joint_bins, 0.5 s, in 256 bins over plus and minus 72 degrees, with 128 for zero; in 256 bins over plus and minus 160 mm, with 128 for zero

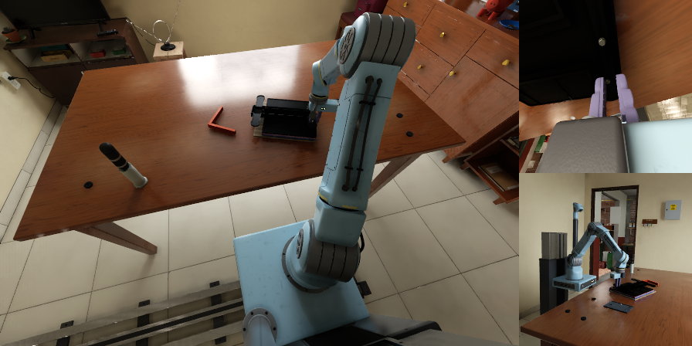R joints 26 40 7 93 -22 59 -11, 562 -198 64, -7 2 -100, -37 -93 1, 15. Torso joints 414. Base. Camera 7 168 628, 52 -13 -84, -24 -97 0

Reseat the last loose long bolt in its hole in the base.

128 128 128 128 128 128 128 19 128 128 128 128
